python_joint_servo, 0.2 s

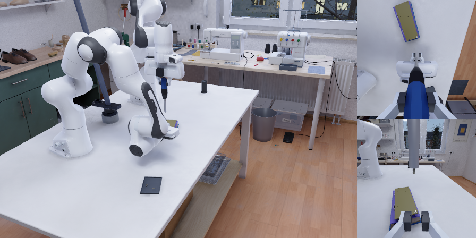R joints -10 33 14 141 91 83 7, 440 -123 864, 0 100 0, 100 0 0, 14. L joints 42 9 9 108 -1 62 -38, 439 -109 1085, -1 -2 -100, 100 0 -1, 28. Camera 1158 -1452 1587, -40 82 -42, 90 42 -2
right.servo_j([-0.173, 0.572, 0.236, 2.452, 1.584, 1.442, 0.124])
right.gripper.move(0.014)
left.servo_j([0.730, 0.160, 0.164, 1.886, -0.012, 1.080, -0.671])
left.gripper.move(0.028)

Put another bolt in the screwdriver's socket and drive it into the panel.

left.servo_j([0.731, 0.167, 0.164, 1.886, -0.014, 1.074, -0.670])
left.gripper.move(0.000)
